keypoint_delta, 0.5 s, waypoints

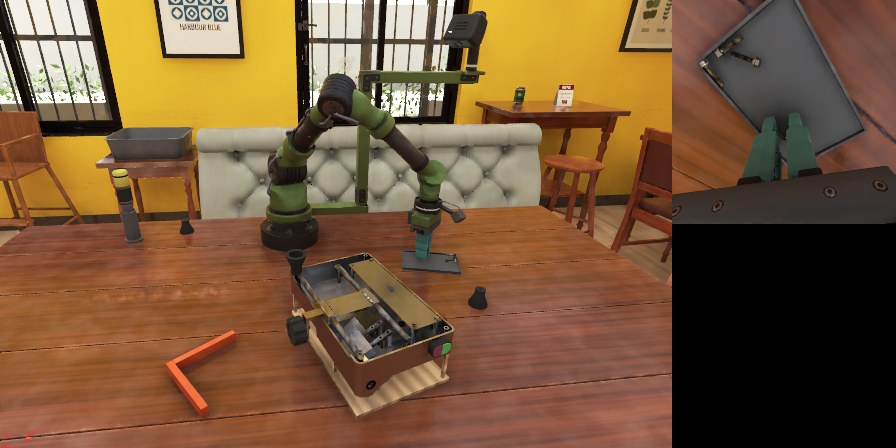R 239 516 952, 0 100 0, -54 0 -84, 13. Camera 535, 0 42 91, 100 -1 0

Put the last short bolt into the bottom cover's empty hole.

R500504498501500500499500500
